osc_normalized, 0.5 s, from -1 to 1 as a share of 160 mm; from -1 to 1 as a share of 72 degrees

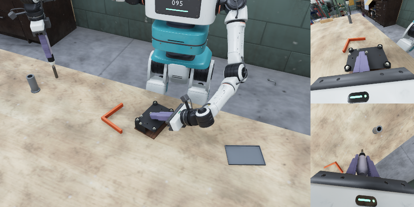R 419 -521 259, -1 1 -100, -85 -53 0, 29. L 483 -8 67, -24 -86 -45, -96 27 -1, 0. Base. Camera 1271 244 918, -70 -22 -68, -29 96 -1

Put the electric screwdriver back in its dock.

[0.004, -0.674, 0.049, 0.002, 0.005, -0.257, 0.99, 0.000, 0.000, 0.000, 0.000, 0.000, 0.000, 1.00, 0.000, 0.000, 0.000]
